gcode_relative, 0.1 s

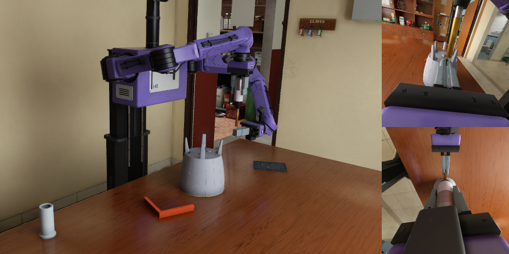R 498 37 367, 0 0 -100, 100 2 0, 35. L 500 39 194, -17 -99 0, -99 17 0, 2. Base. Camera 1288 -1297 619, -59 77 -26, 79 62 4

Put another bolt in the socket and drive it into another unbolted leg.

T1 G91 G1 X0.0 Y0.0 Z0.0 A0.0 B0.0 C0.0 S25.6
T2 G91 G1 X0.0 Y0.0 Z0.0 A0.0 B0.0 C0.0 S5.3
